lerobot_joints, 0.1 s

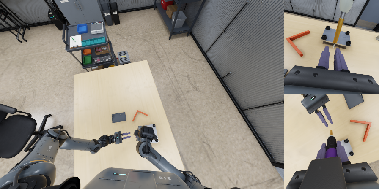R joints -14 5 -57 113 64 -93 -95, 193 33 279, -7 26 -96, 100 -3 -9, 29. L joints 26 40 -127 76 42 22 -139, 176 118 132, 25 -87 -42, -96 -29 2, 18. Torso joints 708. Base. Camera 216 4 1055, 36 2 -93, 7 -100 0
{"right_j1.pos": -14.2, "right_j2.pos": 4.6, "right_j3.pos": -57.4, "right_j4.pos": 113.4, "right_j5.pos": 63.7, "right_j6.pos": -92.8, "right_j7.pos": -95.0, "right_grip.pos": 31, "left_j1.pos": 25.5, "left_j2.pos": 40.3, "left_j3.pos": -126.6, "left_j4.pos": 75.6, "left_j5.pos": 41.8, "left_j6.pos": 21.7, "left_j7.pos": -138.5, "left_grip.pos": 19, "t1.pos": 708.0, "forward.pos": 0.0, "left.pos": 0.0, "turn_left.pos": 0.0}

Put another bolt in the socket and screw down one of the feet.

{"right_j1.pos": -13.2, "right_j2.pos": 7.8, "right_j3.pos": -58.9, "right_j4.pos": 114.7, "right_j5.pos": 65.2, "right_j6.pos": -93.6, "right_j7.pos": -90.6, "right_grip.pos": 0, "left_j1.pos": 27.3, "left_j2.pos": 45.4, "left_j3.pos": -123.1, "left_j4.pos": 80.7, "left_j5.pos": 33.5, "left_j6.pos": 19.0, "left_j7.pos": -128.1, "left_grip.pos": 11, "t1.pos": 708.0, "forward.pos": -0.1, "left.pos": -0.1, "turn_left.pos": 0.0}
